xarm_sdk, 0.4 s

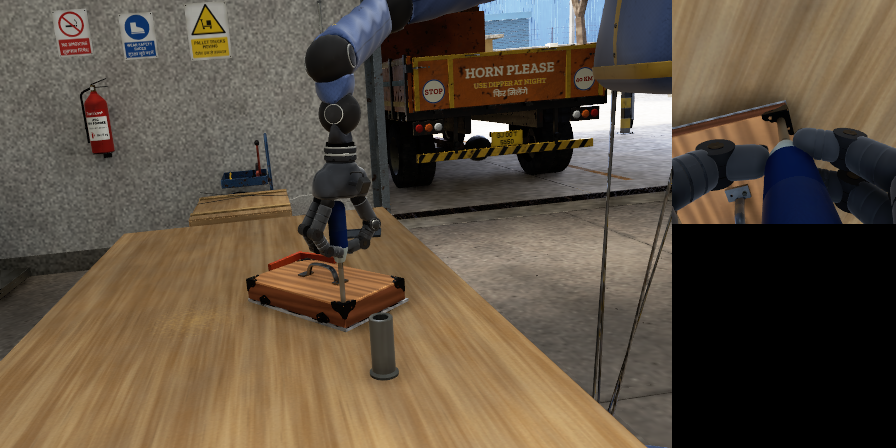R 716 242 914, 6 3 -100, 79 61 6, 17, tips 0 -21 157, 15 15 159, -15 22 159. Base. Camera 542 1303 1222, 16 -96 -23, -99 -15 -8
arm.set_servo_cartesian([715.6, 241.8, 913.5, 176.4, 0.8, 127.5])
arm.set_gripper_position(93)
arm.move_thumb(0.0, -20.6, 156.6)
arm.move_index(15.2, 15.4, 158.8)
arm.move_middle(-15.2, 22.0, 159.0)
base.move(0.0, 0.0, 0.0)

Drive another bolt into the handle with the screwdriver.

arm.set_servo_cartesian([710.6, 228.8, 914.5, 169.4, -3.5, 127.7])
arm.set_gripper_position(10)
arm.move_thumb(0.0, -7.8, 150.0)
arm.move_index(15.2, 9.6, 156.0)
arm.move_middle(-15.2, 5.0, 150.1)
